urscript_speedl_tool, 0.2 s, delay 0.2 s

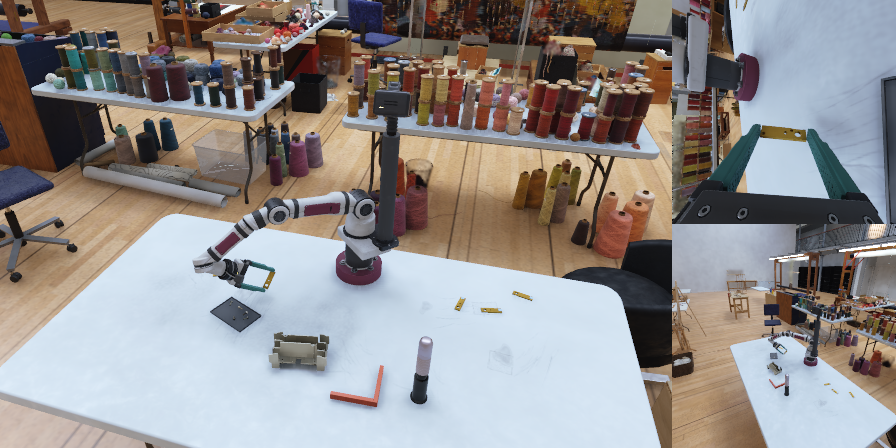R -243 1110 1342, 72 58 38, -43 81 -41, 67. Camera 1174, 0 55 84, 100 0 0

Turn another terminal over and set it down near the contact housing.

speedl(in_tool([0.159, -0.029, -0.004, -0.01, 0.16, 1.66]), a=5)
rq_move(65)
